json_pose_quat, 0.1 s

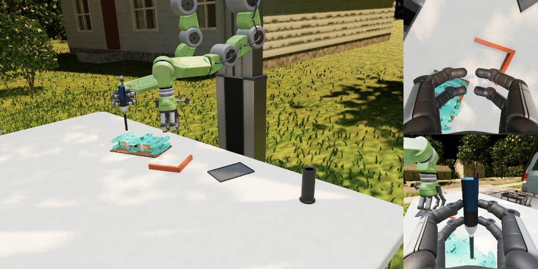R 550 -96 221, 53 85 2, 85 -53 1, 21, tips 19 -18 145, 18 19 145, -18 19 145, -18 -18 144. L 496 168 119, -3 4 -100, 74 67 1, 12, tips 18 15 131, 18 -14 130, -18 -15 130, -18 14 130. Base. Camera 1262 1208 550, -63 -70 -33, -73 68 -5
{"right": {"position": [0.550, -0.096, 0.221], "rotation": [0.345, -0.609, -0.343, -0.627], "gripper": 0.021, "thumb": [0.019, -0.018, 0.145], "index": [0.018, 0.019, 0.145], "middle": [-0.018, 0.019, 0.145], "ring": [-0.018, -0.018, 0.144]}, "left": {"position": [0.496, 0.168, 0.119], "rotation": [0.021, -0.406, -0.914, -0.013], "gripper": 0.012, "thumb": [0.018, 0.015, 0.131], "index": [0.018, -0.014, 0.130], "middle": [-0.018, -0.015, 0.130], "ring": [-0.018, 0.014, 0.130]}, "base": [0.000, 0.000, 0.000]}

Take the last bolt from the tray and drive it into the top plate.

{"right": {"position": [0.535, -0.045, 0.222], "rotation": [0.396, -0.579, -0.391, -0.595], "gripper": 0.006, "thumb": [0.018, 0.006, 0.134], "index": [0.017, -0.016, 0.125], "middle": [-0.019, -0.016, 0.126], "ring": [-0.019, 0.018, 0.123]}, "left": {"position": [0.496, 0.213, 0.130], "rotation": [0.009, -0.324, -0.946, -0.005], "thumb": [0.018, 0.014, 0.131]}}
